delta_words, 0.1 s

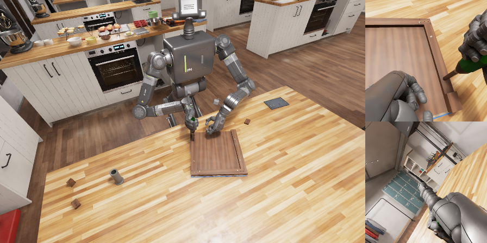R 52 649 647, 73 -3 -69, -69 -6 -73, 0, tips 65 95 80, 22 39 70, 5 38 70, -11 35 68, -28 40 73. L 85 767 743, -65 65 39, 3 -49 87, 5, tips 17 -32 107, 18 -61 107, 6 -43 74, -10 -41 66, -21 -39 60. Base. Camera 850, -5 69 72, 100 7 0

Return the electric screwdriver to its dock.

R left 1 up 10 near 1 tipaway 0t498501500i500502496m500502495r499502497l500501498 L near 1 tipaway 0t500500500i500500500m500500500r500500499l501500500 B500500500
